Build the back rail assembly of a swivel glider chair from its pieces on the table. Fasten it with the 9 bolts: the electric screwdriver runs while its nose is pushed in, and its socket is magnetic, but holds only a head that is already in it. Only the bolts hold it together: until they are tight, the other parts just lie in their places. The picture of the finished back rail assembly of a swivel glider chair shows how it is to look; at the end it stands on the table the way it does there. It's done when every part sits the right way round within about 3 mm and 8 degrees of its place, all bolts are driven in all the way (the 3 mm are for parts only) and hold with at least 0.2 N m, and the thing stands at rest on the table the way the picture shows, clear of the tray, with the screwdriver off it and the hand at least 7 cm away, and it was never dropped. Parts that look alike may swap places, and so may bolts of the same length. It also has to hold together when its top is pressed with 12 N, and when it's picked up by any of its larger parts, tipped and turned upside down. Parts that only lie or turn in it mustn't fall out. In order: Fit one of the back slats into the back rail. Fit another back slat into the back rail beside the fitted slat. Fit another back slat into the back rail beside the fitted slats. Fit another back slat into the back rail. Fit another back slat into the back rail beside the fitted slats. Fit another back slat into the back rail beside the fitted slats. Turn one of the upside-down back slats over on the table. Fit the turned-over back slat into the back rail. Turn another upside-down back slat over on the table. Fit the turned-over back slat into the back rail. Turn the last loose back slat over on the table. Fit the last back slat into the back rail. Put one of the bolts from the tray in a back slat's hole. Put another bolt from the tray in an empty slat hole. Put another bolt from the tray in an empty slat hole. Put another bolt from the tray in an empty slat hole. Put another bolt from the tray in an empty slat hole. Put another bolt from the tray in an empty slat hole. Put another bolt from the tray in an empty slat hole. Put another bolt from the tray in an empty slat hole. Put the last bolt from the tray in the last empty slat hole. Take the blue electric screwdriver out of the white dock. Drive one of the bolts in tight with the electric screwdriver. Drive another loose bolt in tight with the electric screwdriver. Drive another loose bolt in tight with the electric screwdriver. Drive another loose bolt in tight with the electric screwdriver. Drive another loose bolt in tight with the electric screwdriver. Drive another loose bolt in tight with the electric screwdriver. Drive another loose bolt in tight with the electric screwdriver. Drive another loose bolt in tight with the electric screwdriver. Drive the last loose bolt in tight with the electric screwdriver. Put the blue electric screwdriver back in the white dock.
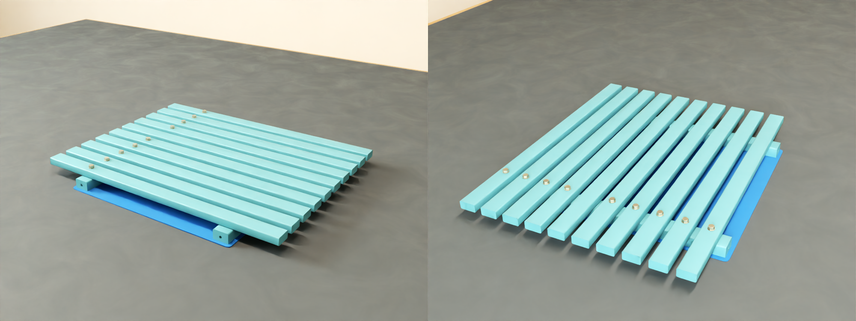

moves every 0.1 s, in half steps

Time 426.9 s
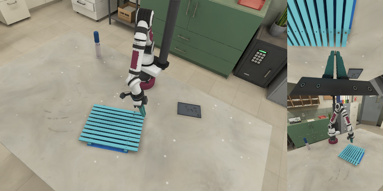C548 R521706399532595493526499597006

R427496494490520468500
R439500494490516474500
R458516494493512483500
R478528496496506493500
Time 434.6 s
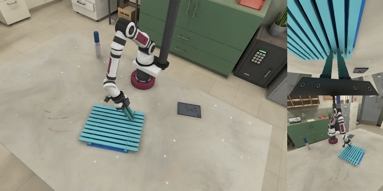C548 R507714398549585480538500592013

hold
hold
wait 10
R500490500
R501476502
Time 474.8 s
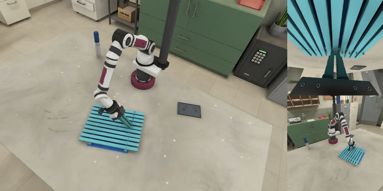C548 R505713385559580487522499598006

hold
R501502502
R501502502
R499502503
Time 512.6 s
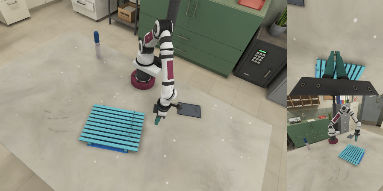C548 R536707384489599502488500401006

R407496437507542542500
R406494441508538539500
R403494445510536537500
R409498451510532531500
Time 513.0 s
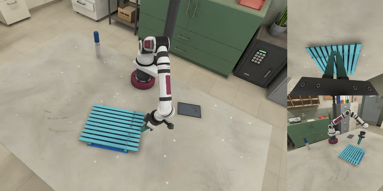C548 R516705372465592516460501408006

R422502458510526524500
R442510470506518519500
R465522484504510513500
R483528493
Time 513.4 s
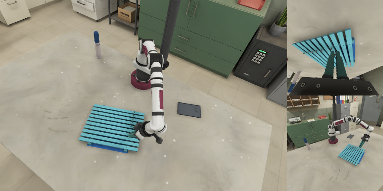C548 R503707365456586527447500415006

R495526497501502502500
R499518498
hold
hold
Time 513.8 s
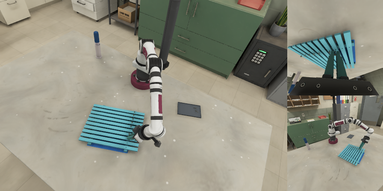C548 R502711365456585528446500416006

hold
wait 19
R500504500
R497508499
R497508499
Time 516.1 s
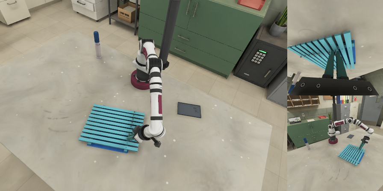C548 R502712365456585528446500416006

hold
R499502498
hold
R500502500
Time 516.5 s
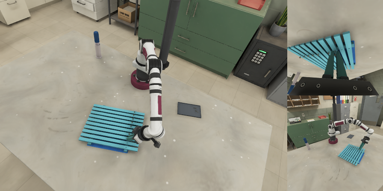C548 R502713365456585528446500416006

hold
hold
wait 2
R501500502
hold
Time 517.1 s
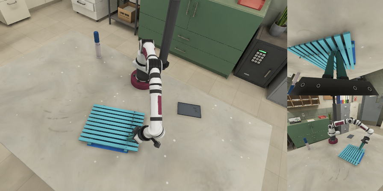C548 R502713365456585528446500416006

R498502501
R499502498
hold
R500502500
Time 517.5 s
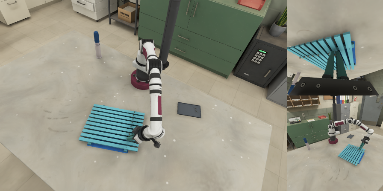C548 R502713365456585528446500416006

R500504500
R500504500
R500504500
R499502498
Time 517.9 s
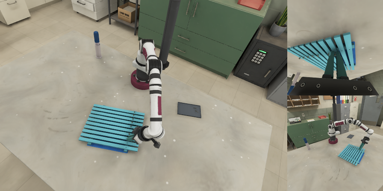C548 R502714365456585528446500416006

hold
hold
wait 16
R500500500500500500514
R500500500500500500507
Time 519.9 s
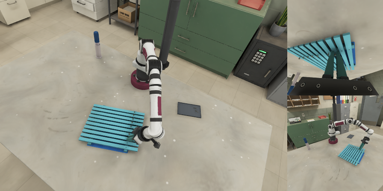C548 R502714364456585528446500416006

hold
hold
hold
hold
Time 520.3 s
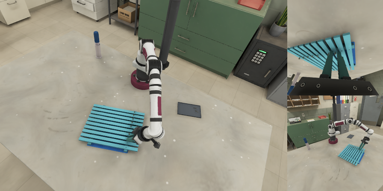C548 R502714364456585528446500416013

hold
hold
hold
hold
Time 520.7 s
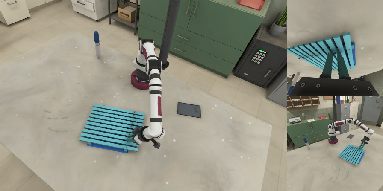C548 R502714364456585528446500416013

hold
hold
hold
hold
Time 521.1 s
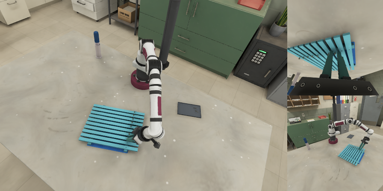C548 R502714364456585528446500416013

hold
hold
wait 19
R500496500
R502484499
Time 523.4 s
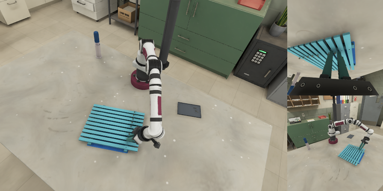C548 R502713364456585528446500416013

R506476498
R511474503497500499500
R523476507496500495500
R545488517494500489500
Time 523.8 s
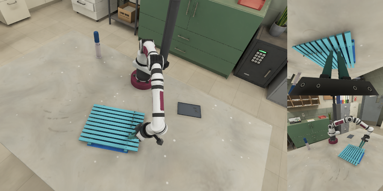C548 R506708365458587526446499416013

R566500530490500482500
R582502541486500477500
R595500548483500472500
R600500552482500470500
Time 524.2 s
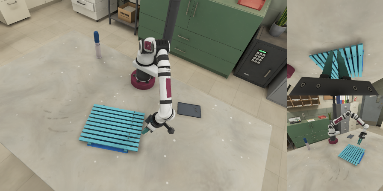C548 R524708374474595515447498415013

R600500557482500468503
R600500559481500466500
R600502559482498464500
R598504559482498462495
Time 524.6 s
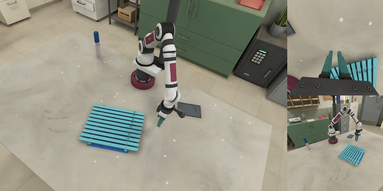C548 R546709387497600500448498415016

R593502557480500462500
R582498548483500466500
R569498539487500471500
R553500529488500476500
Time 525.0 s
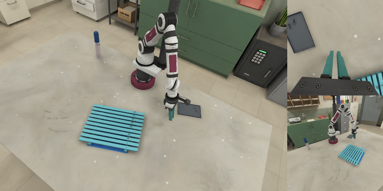C548 R562709396519597487447499415011

R543500522490500480500
R533498519493498485500
R526498517494498487500
R526500517496500487500
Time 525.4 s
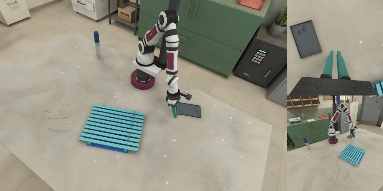C548 R569709400529594481448499415011

R526500515496500489500
R526500515494498489500
R526500515494498489500
R526500515494500489500
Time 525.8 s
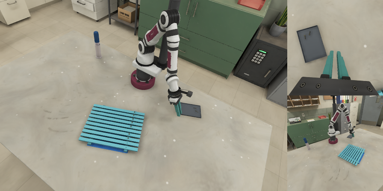C548 R575709404536591478448500415011

R531500518494500487500
R541498523491500484500
R551500528487500479500
R568502535483498474500
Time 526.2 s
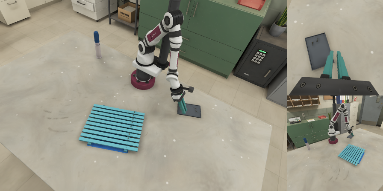C548 R585709409547583471448500415011

R578502542482498470500
R580498546482500468500
R575498544483500472500
R554506531489498478500
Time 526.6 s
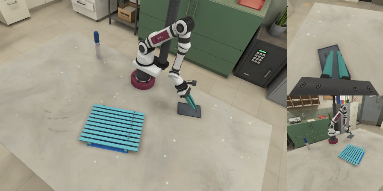C548 R601709418562568461448498415011

R534516521493498485500
R518524511497498490500
R508526504
R503518501
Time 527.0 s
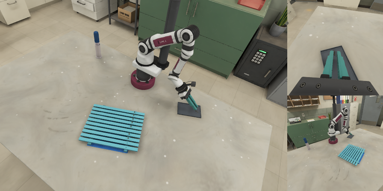C548 R604714420566564460448499414011

R500506500
hold
hold
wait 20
R502502499500500500503
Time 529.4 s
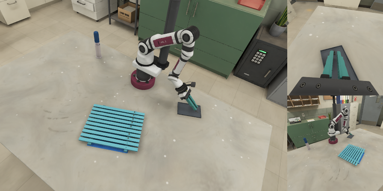C548 R604714420566564460448499414011

R506510498500502500500
R508516498
R506514498500502500496
R504510499
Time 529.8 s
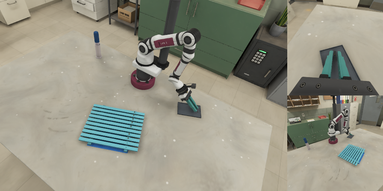C548 R605717420565564459447499415014

R503510497
R503510497
R504508499
R502506499
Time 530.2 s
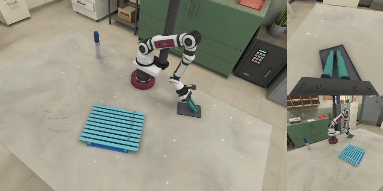C548 R606719419565564459447499415010

hold
hold
R500504500501500502490
hold
hold
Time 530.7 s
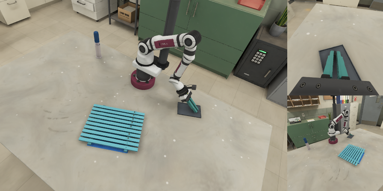C548 R606719419565564459447499415007

hold
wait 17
R500500500
R499486498
R497470497
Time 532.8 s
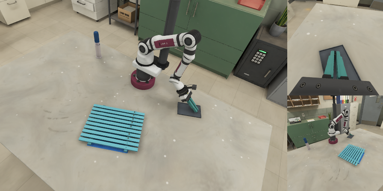C548 R606718419565564459447499415006

R490458495503500497500
R482458489508504493500
R468472479517508488500
R452488469526510483500
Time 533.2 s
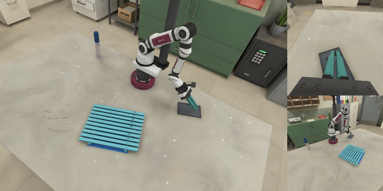C548 R602710416567564462445508417006

R435496460533514477500
R427498456535514472500
R427496456535512470500
R429494455531506471500
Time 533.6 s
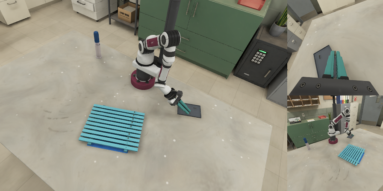C548 R587709407576558471442539428006

R432494456526500475500
R432494456521492479500
R430494457513482488500
R428494458505472496500
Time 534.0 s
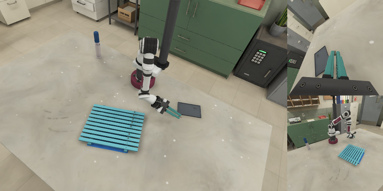C548 R572708398586549484454559433006

R429496455499462509500
R431498455494456521500
R431500453492452534500
R426500452491452545500
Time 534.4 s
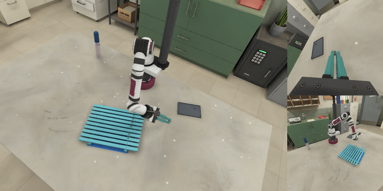C548 R556707388580560509470552420006

R422500451490454555500
R420500452489458564500
R419500450490462568500
R416498447489468573500
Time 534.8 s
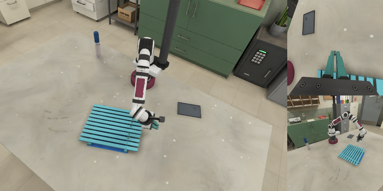C548 R538707378541588524477536409006

R414498445490474574500
R411496444488480575500
R406494441486484576500
R407492445485488574500
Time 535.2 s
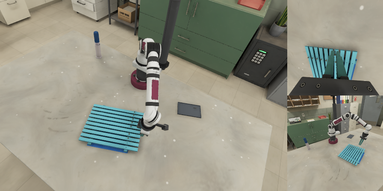C548 R517706366486597520476516404006

R420494454486490563500
R440502462490492547500
R464516478493494532500
R484526490495496516500
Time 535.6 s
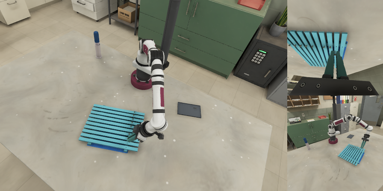C548 R502707359452587512477501403006

R498524494
R503518497
hold
hold
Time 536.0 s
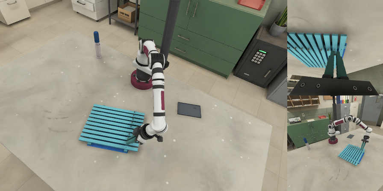C548 R501711358449586511478499402006

hold
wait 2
R500500500501500502500
hold
hold
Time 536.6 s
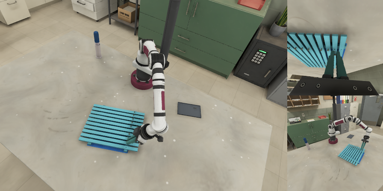C548 R501711358449585511478499402006

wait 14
R501502502
R499506503
R499506503
R501506502
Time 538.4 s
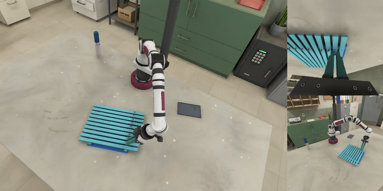C548 R501712358449585511478499402006

hold
R500502500
R500502500
hold
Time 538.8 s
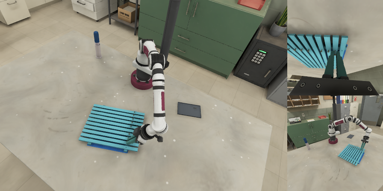C548 R501712358449585511478499402006

R500502500
hold
hold
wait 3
R498502501
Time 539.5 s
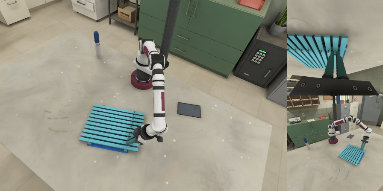C548 R501713358449585511478499402006

hold
R500502500
hold
R501504502
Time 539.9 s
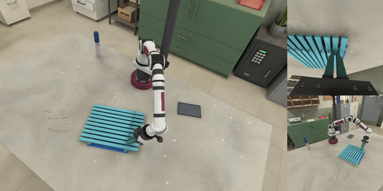C548 R501713358449585511478499402006

R501504502
R500504500
hold
hold
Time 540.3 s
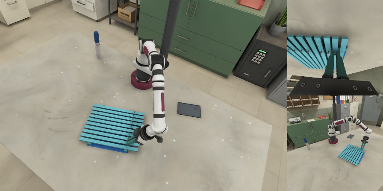C548 R501714358449585511478499402006

hold
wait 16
R500500500500500500515
R500500500500500500507
hold
